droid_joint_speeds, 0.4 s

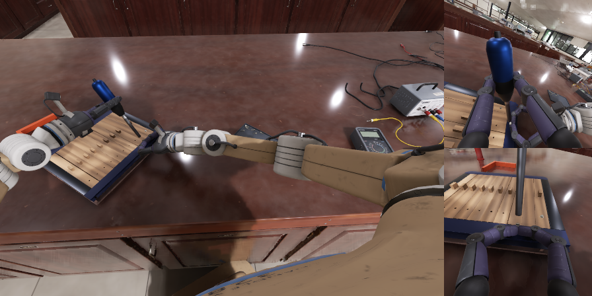R joints 48 10 -62 59 -8 -13 136, 622 -10 31, 72 56 -41, 61 -79 -1, 0, tips 0 -7 129, 0 5 129. L joints 62 0 -4 24 -56 2 112, 655 14 191, 53 -84 -8, -75 -51 43, 23, tips 0 -5 151, 0 -44 156. Torso joints 439. Base. Head -28 50. Camera 97 -36 543, 56 -30 -77, -47 -88 0

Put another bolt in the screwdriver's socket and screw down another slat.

[0.00, 0.00, 0.00, 0.00, 0.00, 0.00, 0.00, 1.00, 0.000, 0.000, 0.000, 0.000, 0.000, 0.000, -0.06, -0.01, 0.02, 0.07, 0.00, -0.03, -0.01, 0.94, 0.000, 0.000, 0.000, 0.000, 0.000, 0.000, 0.000, 0.000, 0.000, 0.000, 0.00, 0.00]
